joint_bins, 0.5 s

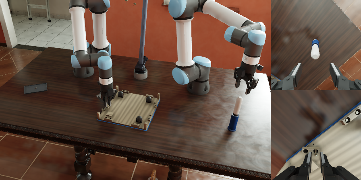R joints 24 14 120 134 90 -23, 447 -97 61, 0 0 -100, -73 68 0, 18. L joints -49 -11 110 99 89 -98, 429 635 284, 2 -2 -100, 75 66 0, 63. Camera 1724 401 1075, -80 -20 -56, -25 97 1

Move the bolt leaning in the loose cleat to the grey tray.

128 129 129 130 128 128 37 128 128 128 128 128 128 187
